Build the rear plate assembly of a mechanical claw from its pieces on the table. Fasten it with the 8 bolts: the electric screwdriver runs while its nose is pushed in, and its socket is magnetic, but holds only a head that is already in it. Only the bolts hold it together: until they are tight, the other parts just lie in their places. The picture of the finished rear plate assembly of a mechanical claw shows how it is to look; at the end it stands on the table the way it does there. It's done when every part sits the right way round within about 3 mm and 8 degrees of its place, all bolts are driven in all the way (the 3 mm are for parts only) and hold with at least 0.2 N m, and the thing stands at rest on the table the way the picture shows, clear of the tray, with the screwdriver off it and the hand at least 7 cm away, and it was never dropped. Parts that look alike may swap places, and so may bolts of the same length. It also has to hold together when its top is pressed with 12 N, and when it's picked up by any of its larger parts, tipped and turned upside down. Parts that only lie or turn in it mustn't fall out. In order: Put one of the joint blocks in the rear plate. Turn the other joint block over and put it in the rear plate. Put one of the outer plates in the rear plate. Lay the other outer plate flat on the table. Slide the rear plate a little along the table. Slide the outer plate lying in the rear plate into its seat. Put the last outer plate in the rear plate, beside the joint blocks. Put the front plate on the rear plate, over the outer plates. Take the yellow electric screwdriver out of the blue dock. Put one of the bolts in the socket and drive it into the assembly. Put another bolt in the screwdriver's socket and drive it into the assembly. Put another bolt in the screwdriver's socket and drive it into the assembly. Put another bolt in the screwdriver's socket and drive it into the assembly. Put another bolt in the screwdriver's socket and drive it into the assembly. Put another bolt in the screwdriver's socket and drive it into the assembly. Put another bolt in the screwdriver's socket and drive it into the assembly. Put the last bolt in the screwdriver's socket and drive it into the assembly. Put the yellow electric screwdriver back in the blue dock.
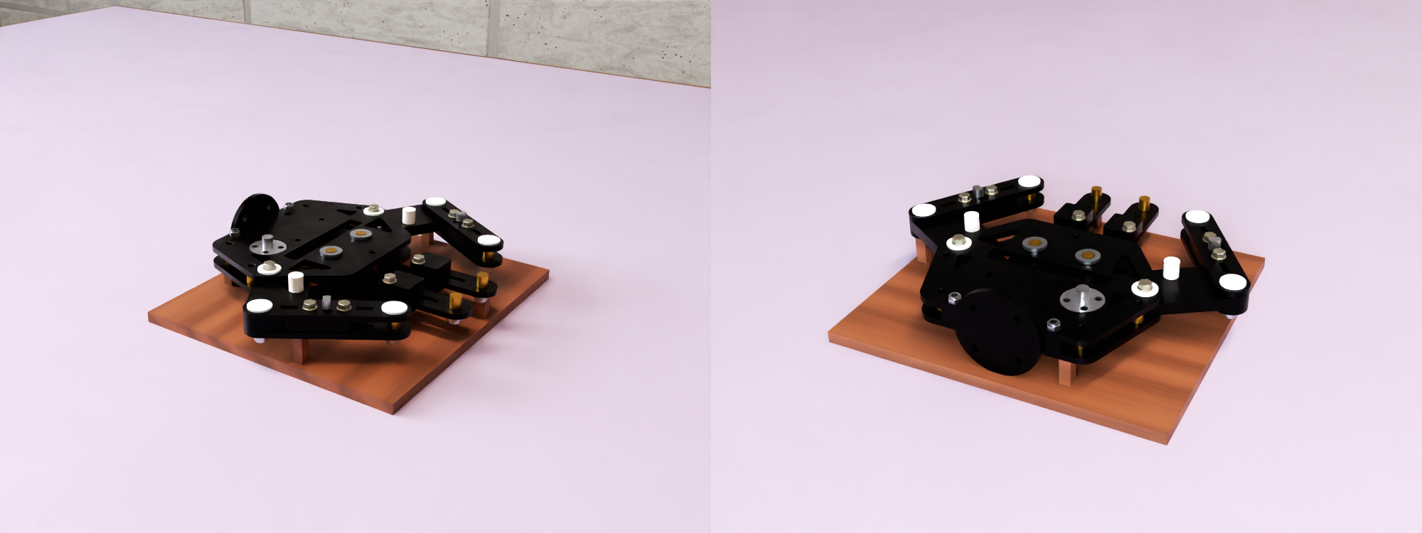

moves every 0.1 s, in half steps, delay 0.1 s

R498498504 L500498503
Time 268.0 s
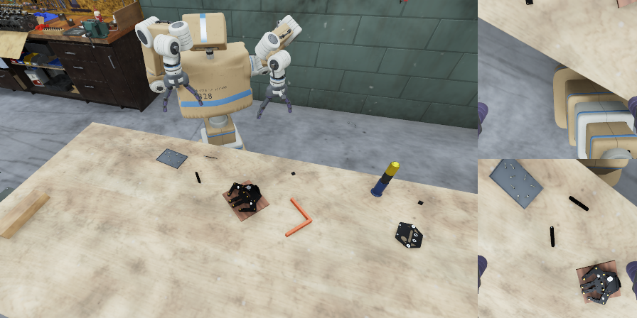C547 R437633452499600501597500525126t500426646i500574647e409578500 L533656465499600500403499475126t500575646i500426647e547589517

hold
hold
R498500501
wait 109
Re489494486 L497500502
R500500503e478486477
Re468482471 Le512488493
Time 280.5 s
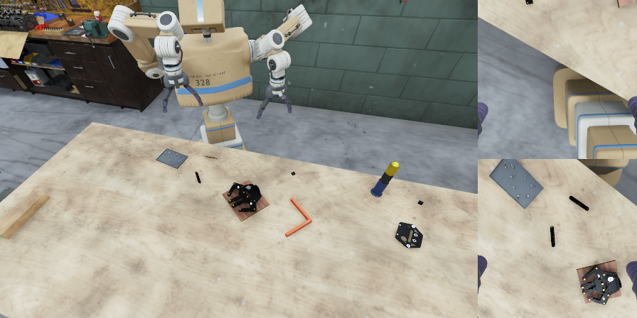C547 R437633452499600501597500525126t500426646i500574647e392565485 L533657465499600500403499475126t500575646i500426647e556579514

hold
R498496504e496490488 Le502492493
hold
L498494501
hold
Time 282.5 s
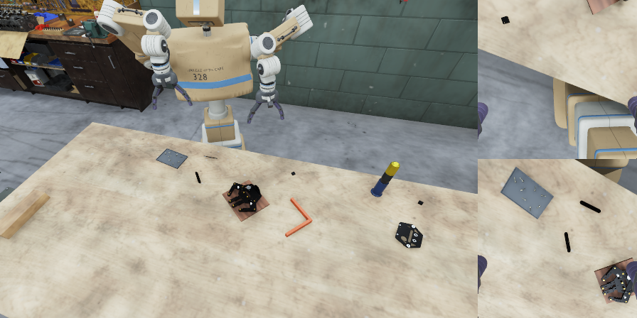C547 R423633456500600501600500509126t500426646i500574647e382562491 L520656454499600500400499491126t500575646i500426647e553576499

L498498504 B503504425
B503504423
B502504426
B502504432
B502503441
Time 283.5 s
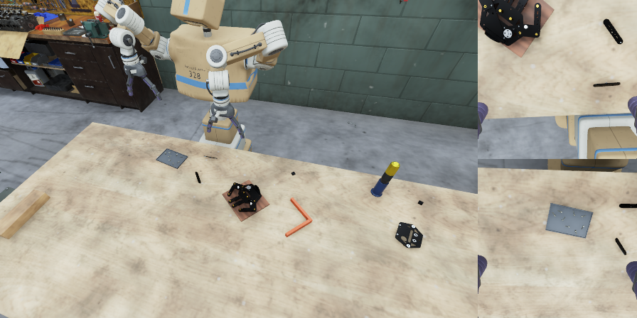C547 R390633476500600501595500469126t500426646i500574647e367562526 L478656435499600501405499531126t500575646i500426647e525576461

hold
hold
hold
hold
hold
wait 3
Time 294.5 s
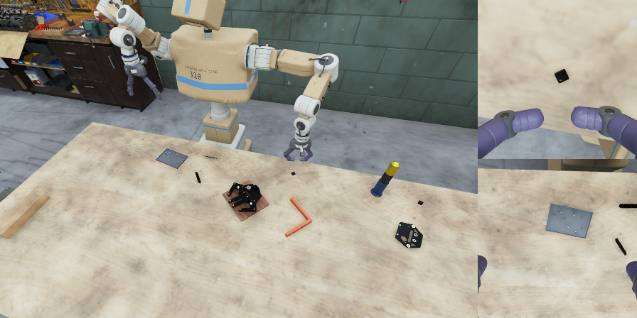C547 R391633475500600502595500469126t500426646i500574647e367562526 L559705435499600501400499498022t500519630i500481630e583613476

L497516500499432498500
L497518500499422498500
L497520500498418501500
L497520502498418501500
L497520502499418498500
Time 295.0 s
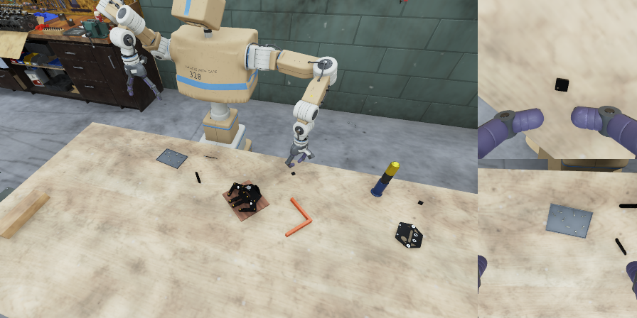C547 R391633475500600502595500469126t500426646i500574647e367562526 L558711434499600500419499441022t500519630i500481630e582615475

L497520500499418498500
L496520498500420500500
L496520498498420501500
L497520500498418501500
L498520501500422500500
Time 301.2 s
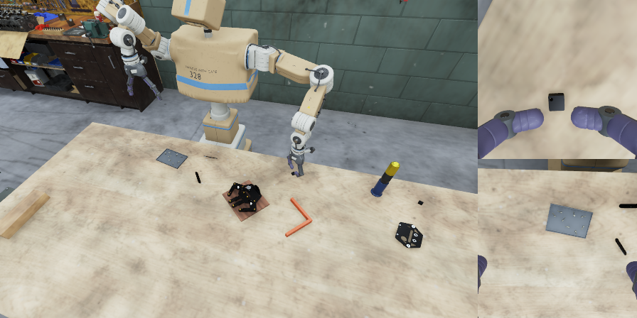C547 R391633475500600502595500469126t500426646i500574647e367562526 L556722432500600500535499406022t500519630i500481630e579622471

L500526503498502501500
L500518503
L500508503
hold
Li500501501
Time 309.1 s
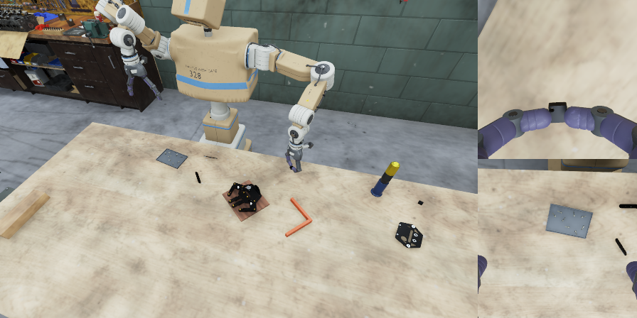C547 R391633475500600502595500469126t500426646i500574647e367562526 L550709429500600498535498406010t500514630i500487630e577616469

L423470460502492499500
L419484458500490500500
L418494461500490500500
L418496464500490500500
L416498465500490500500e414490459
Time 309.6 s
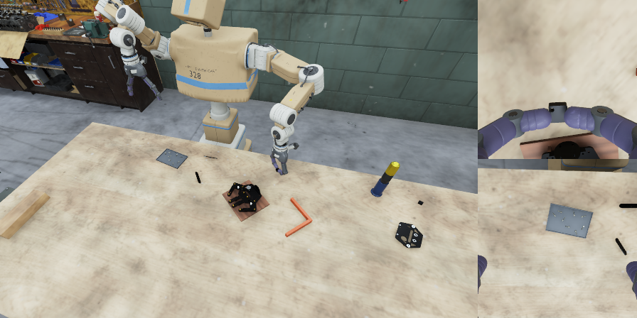C547 R391633475500600502595500469126t500426646i500574647e367562526 L530704418500600499542499409010t500514630i500487630e559615456

Re504502495 L417496462498490501500
L418494461497492500500
L416494461497490500500
L417504462500490500500
L420502460500490500500
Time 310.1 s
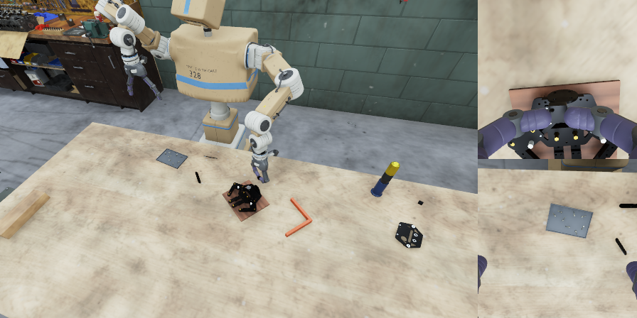C547 R391633475500600502595500469126t500426646i500574647e367562526 L510704408501600499550499413010t500514630i500487630e539613449

L430500467497492500500
L448498477497494500500
L470496490
hold
hold
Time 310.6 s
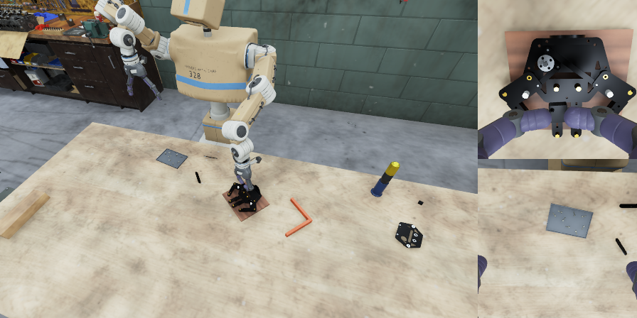C547 R390633475500600501595500469126t500426646i500574647e367562526 L494705400500600500555500417010t500514630i500487630e515618449

hold
hold
L501496504
hold
hold
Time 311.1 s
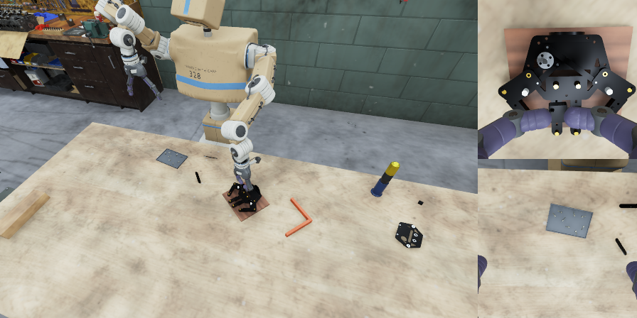C547 R391633475500600502595500469126t500426646i500574647e367562526 L494705400500600499555499417010t500514630i500487630e515618449

hold
B505500501
B513501503
B521501505
B525501506
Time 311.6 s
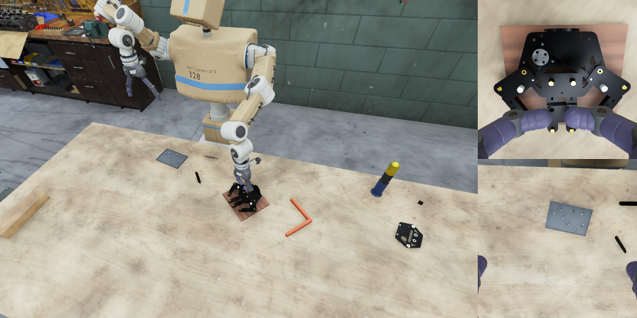C547 R390633470500600501595500469126t500426646i500574647e366562520 L494705396501600499556499417010t500514630i500487630e514618444

B523501505
B514501503
hold
hold
hold
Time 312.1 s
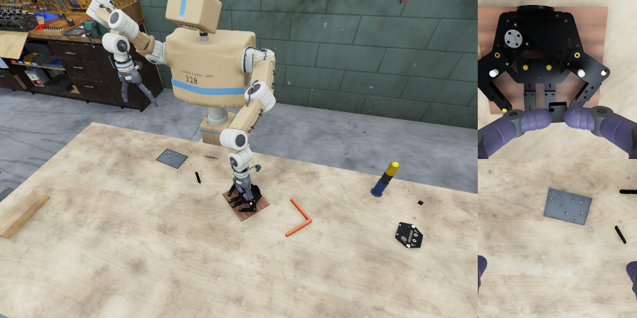C547 R389633464500600501596500470126t500426646i500574647e364561514 L494704389500600499556499417010t500514630i500487630e514617439

hold
hold
hold
hold
hold
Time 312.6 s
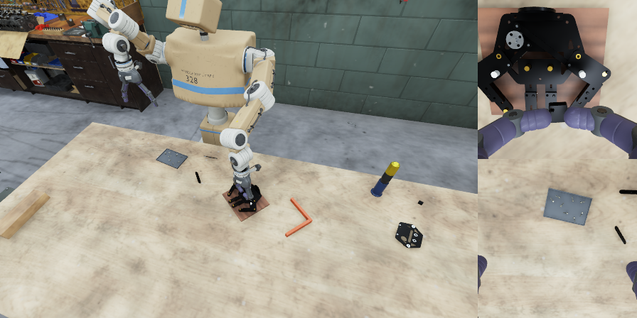C547 R389633463500600502595500470126t500426646i500574647e364562514 L494705389500600499557499418010t500514630i500487630e514618439

hold
hold
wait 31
L499502506
L492514506500502500500
L486530505500504500500
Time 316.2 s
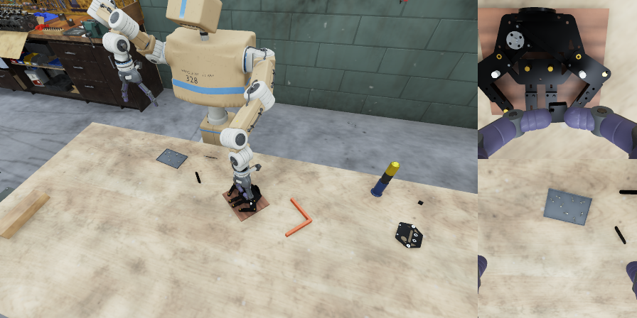C547 R389633463500600502595500470126t500426646i500574647e364562514 L494705389501600499556499417010t500514630i500487630e512619439

L481546504498504501500
L480550503498506501500
L484538502
L490522503
hold
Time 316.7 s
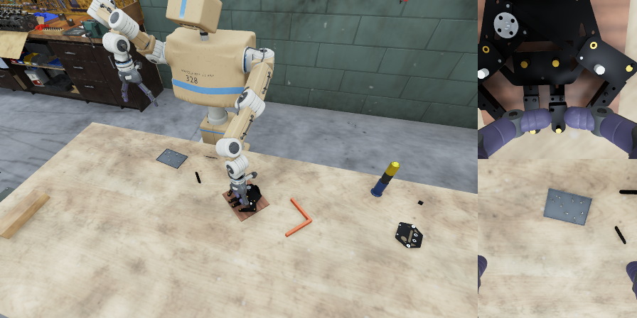C547 R389633463500600502595500470126t500426646i500574647e364562514 L489716389500600500553500415010t500514630i500487630e504628441

hold
hold
L502496506500502500500
hold
hold
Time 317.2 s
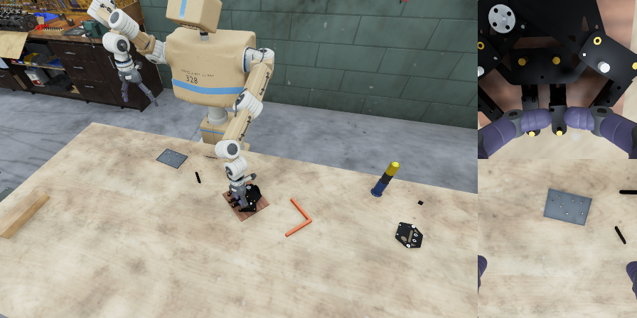C547 R389633463500600501595500470126t500426646i500574647e364562514 L488718389500600500552500415010t500514630i500487630e502630442

hold
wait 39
L502498506
L503504508
L503506508499498498500
L505506506
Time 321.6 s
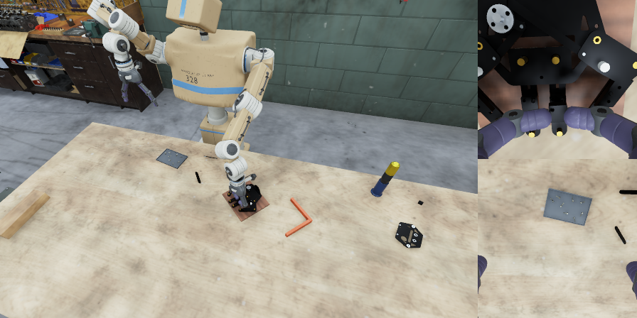C547 R389633463500600502596500470126t500426646i500574647e364562514 L489719389500600500553500415010t500514630i500487630e502631442

L502504506
hold
L500498507
L502498506
L502500506
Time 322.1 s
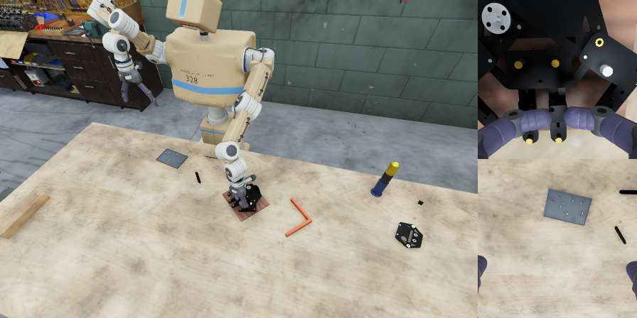C547 R389633463500600502596500470126t500426646i500574647e364562514 L489720389501600499553499415010t500514630i500487630e502632443

L502498506
hold
hold
L503496508
hold
L502496509
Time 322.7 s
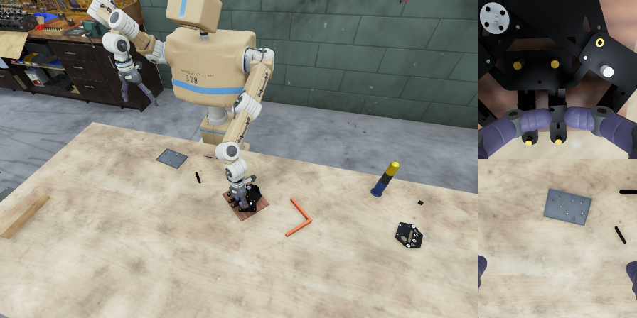C547 R389633463500600502595500470126t500426646i500574647e364562514 L489720389501600499553499415010t500514630i500487630e502632443

hold
L502498506
hold
L501498504
hold
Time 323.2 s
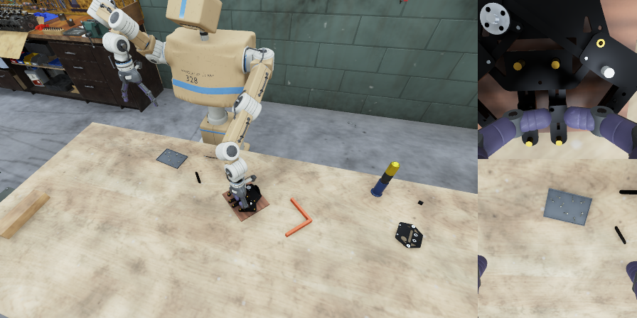C547 R389633463500600501596500470126t500426646i500574647e364562514 L489721389501600499553499415010t500514630i500487630e502632443

L502498506
hold
Lt500496498
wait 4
Lt500498499i500505498
Lt500499500i500501500
Lt500502500i500498500
Lt500503500i500497500
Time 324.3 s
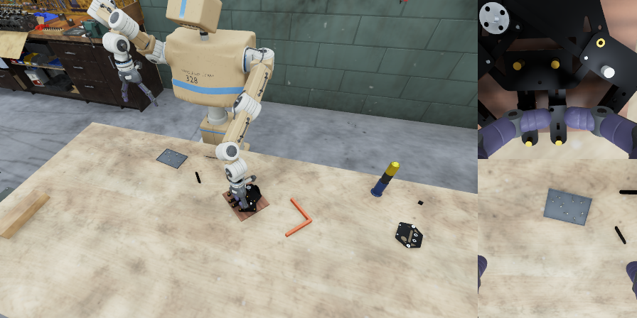C547 R389633463500600502596500470126t500426646i500574647e364562514 L489721389501600499553499415010t500514630i500487630e501633443

L502496506
hold
Lt500501500i500499500
L503492508
L502486506t500501500i500498500
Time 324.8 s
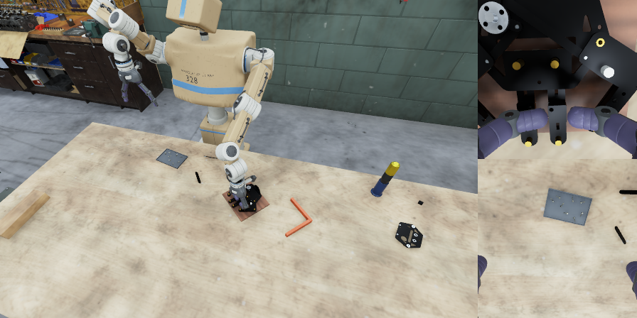C547 R389633463500600502596500470126t500426646i500574647e364562514 L489720389501600499553499415016t500517630i500484630e502632443

L500474507t500501500
L502466509t500502500i500498500
L504466509
L504472509
L503482508
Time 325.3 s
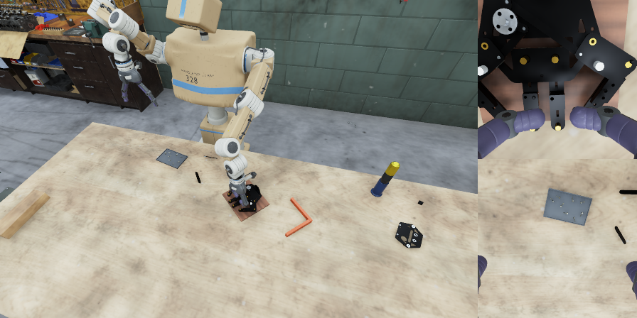C547 R389633463500600502596500470126t500426646i500574647e364562514 L489714389501600499553499415020t500519630i500482630e504626441

hold
hold
hold
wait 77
L508486514
L515468524
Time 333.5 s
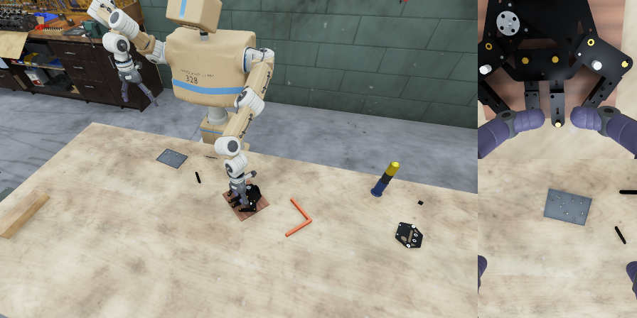C547 R389633463500600502596500470126t500426646i500574647e364562514 L489713389501600499553499415020t500519630i500482630e506625440

L526446535
L538430547e606438491
Re504502495 L545424556e602428503
L548426567e592428513
L549428568503500500500e581430522
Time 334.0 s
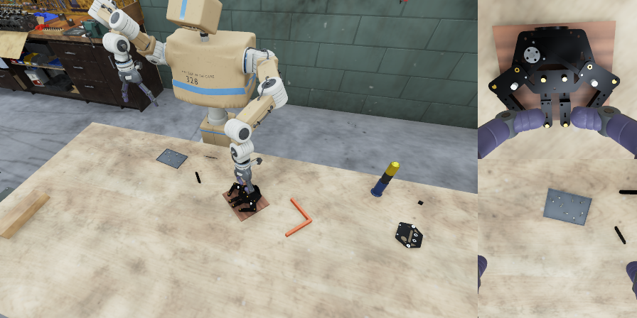C547 R389633463500600501595500470126t500426646i500574647e364561514 L497698399500600498553498415020t500519630i500482630e533608440

L551432572i500499500
L552432569e568444534
L549432566
L551432564e555446544
L551430564
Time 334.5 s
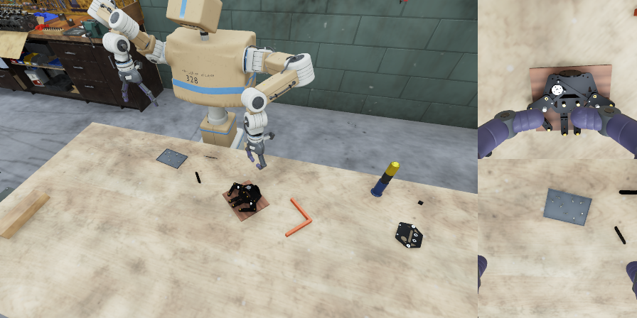C547 R389633463500600502595500470126t500426646i500574647e364562514 L510681416500600497553498415021t500519630i500481630e554593450

L550434563e550454550
L546438561e546460551
L537450550e535468544
L527462540504500499500e522476533
L515478524
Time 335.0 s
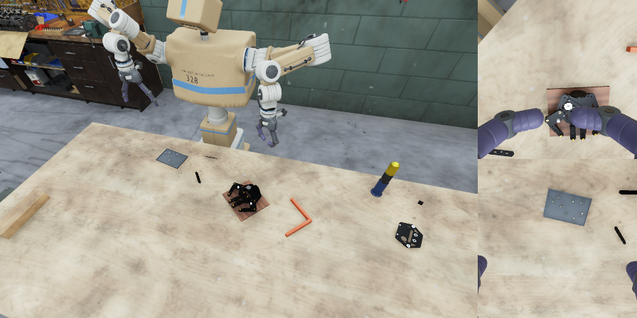C547 R389633464500600502595500470126t500426646i500574647e364562514 L522666430500600498553498415022t500519630i500481630e566585463

L506490511
L501496504
hold
L498496504500500500500
hold
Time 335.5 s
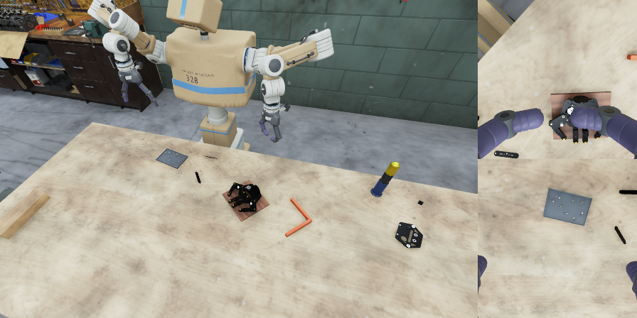C547 R389633463500600502596500470126t500426646i500574647e364562514 L523664431500600499553499415022t500519630i500481630e566584463

hold
L500498503
hold
B500502500
B500508500
B500516500
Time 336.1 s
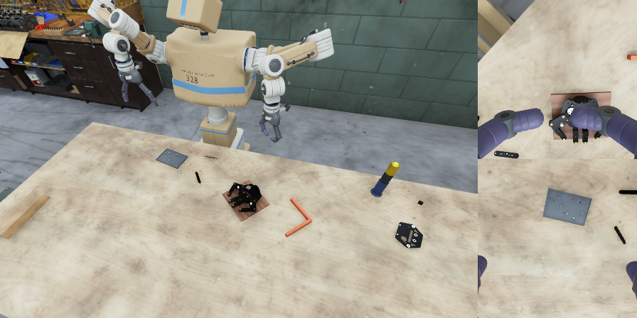C547 R389633463500600501595500470126t500426646i500574647e365562513 L524664431500600499553499415022t500519630i500481630e567584463

B500524500
B500531500
B500538500
B500545500
B500550500
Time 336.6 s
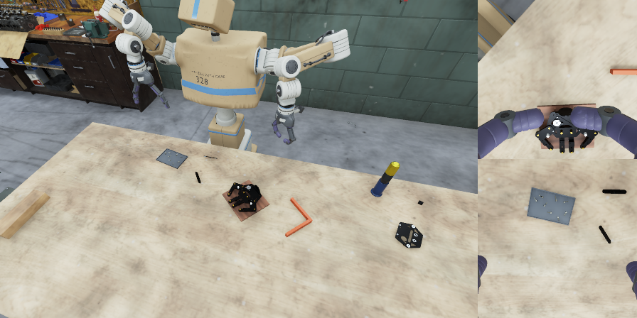C547 R407633458500600501596500470126t500426646i500574647e382562508 L541664426500600499553499415022t500519630i500481630e585584458

B500556500
B499561500
B499564499
B500568499
B500569500
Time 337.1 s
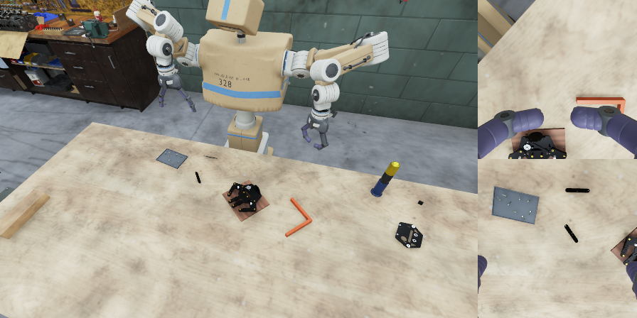C547 R438633449500600501595500470126t500426646i500574647e413562499 L572664417500600499553499415022t500519630i500481630e615584448

B500571500
B499572500
B499572500
B500569500
B500568500
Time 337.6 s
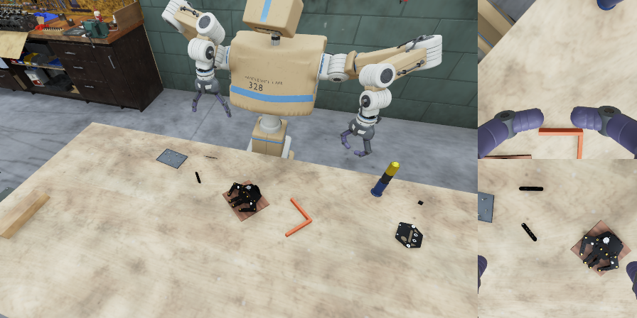C547 R471633439500600502595500470126t500426646i500574647e442562490 L605664407500600499553500415022t500519630i500481630e644584440

B500564500
B500560500
B499557500
B499551500
B500545500
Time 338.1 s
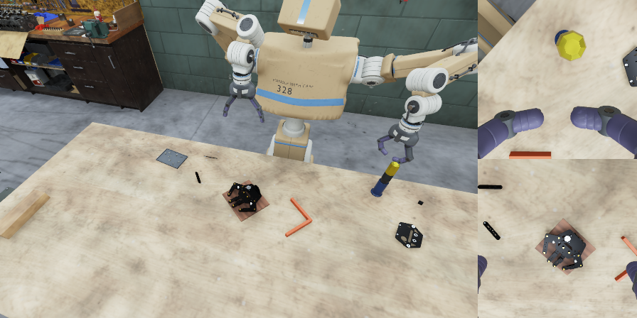C547 R501633429500600502595500470126t500426646i500574647e473562480 L635664397500600499553500415022t500519630i500481630e676584430

B500539500
B500530500
B500524500
B500516500
B500508500
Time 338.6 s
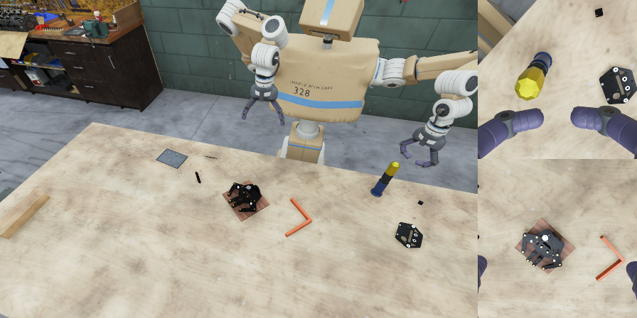C547 R518633424500600502595500470126t500426646i500574647e493562474 L652664392500600499553500415022t500519630i500481630e695584424

hold
hold
hold
hold
hold
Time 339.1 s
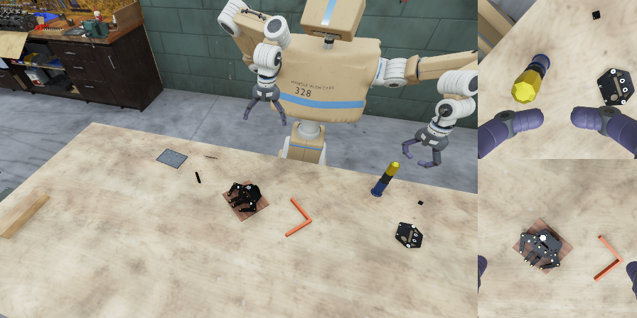C547 R519633424500600502595500470126t500426646i500574647e494562474 L653664392500600499553499415022t500519630i500481630e696584424

hold
hold
hold
hold
hold
hold
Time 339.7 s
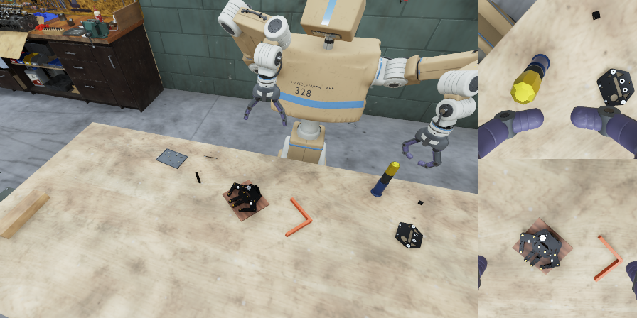C547 R519633424500600502595500470126t500426646i500574647e494562474 L653664392500600499553499415022t500519630i500481630e696584424

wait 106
L510500503
L528506501
L549514498
L569522496
L578536494
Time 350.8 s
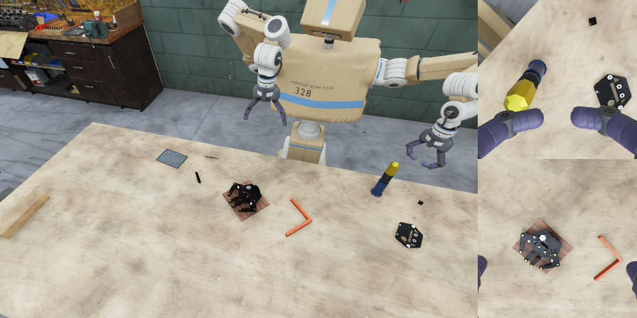C547 R518633424500600502595500470126t500426646i500574647e494562474 L658666391500600499553500415022t500519630i500481630e700587425

L576550495
L568564497
L555572496e522540509
L548578497
L544578499e516550505
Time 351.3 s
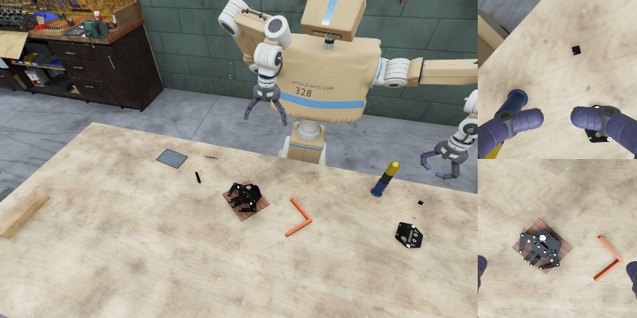C547 R519633424500600502595500470126t500426646i500574647e494562474 L678683389499600500553500415022t500519630i500481630e710601430

L543576500
L542576499e514552505
L533560500
L524542502
L513522500e502516499
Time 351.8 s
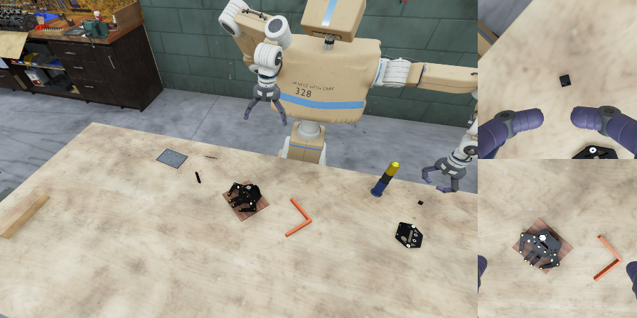C547 R519633424500600501595500470126t500426646i500574647e494562474 L688701389500600500553500415022t500519630i500481630e713611432

hold
hold
hold
hold
hold
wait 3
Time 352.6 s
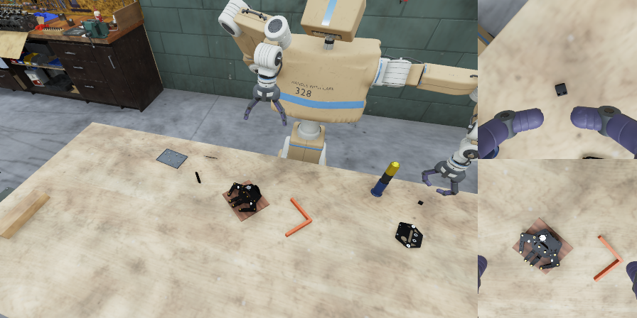C547 R519633424500600502595500470126t500426646i500574647e494562474 L690704388500600499553499415022t500519630i500481630e714614432

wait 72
L498502501500498500500
L494518499500492500500
L492536496500484500500e488514481
Re502500496 L490556490499476498500
L489566488499474498500e480532470
Re501496494 L488556491498478501500
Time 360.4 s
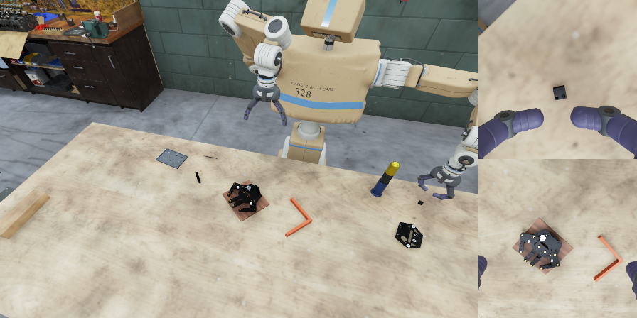C547 R519633424500600502595500470126t500426646i500574647e494562474 L688712387500600500562500421022t500519630i500481630e711615428

L495540496498484501500e492532489
Re498492494 L496514498497490500500
Le501516502
Re498494494 L496494501498500501500
Le501510502
